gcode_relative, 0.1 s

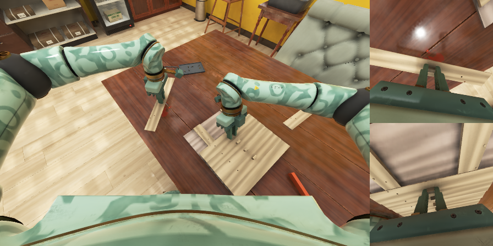R 389 -193 36, -32 -25 -92, 61 -80 0, 17. L 541 104 80, 1 -1 -100, -98 21 -1, 17. Base. Head 0 60. Camera 174 0 500, 50 0 -87, 0 -100 0

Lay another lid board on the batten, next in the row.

T1 G91 G1 X0.1 Y0.1 Z0.7 A0.0 B0.0 C0.0 S9.2
T2 G91 G1 X0.0 Y0.0 Z0.0 A0.0 B0.0 C0.0 S9.8
